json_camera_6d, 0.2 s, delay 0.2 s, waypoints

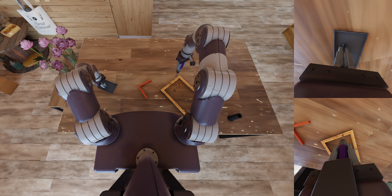R 246 -236 852, -1 37 93, 86 -47 20, 31. L -372 -104 996, 5 39 92, 46 -82 33, 6. Base. Head 0 68. Camera 913, 0 -37 -93
{"right": {"position": [0.246, -0.236, 0.852], "rotation": [-0.506, -0.805, 0.310, 0.862, -0.467, 0.196], "gripper": 0.031}, "left": {"position": [-0.372, -0.104, 0.996], "rotation": [-0.884, -0.411, 0.221, 0.465, -0.822, 0.330], "gripper": 0.006}, "base": [0.000, 0.000, 0.000], "head": [-0.001, 1.185]}

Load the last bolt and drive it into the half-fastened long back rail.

{"right": {"position": [0.246, -0.237, 0.851], "rotation": [-0.512, -0.803, 0.304, 0.859, -0.472, 0.199], "gripper": 0.000}, "left": {"position": [-0.372, -0.100, 1.007], "rotation": [-0.885, -0.405, 0.227, 0.461, -0.825, 0.326], "gripper": 0.008}, "base": [0.000, 0.000, 0.001], "head": [0.006, 1.187]}
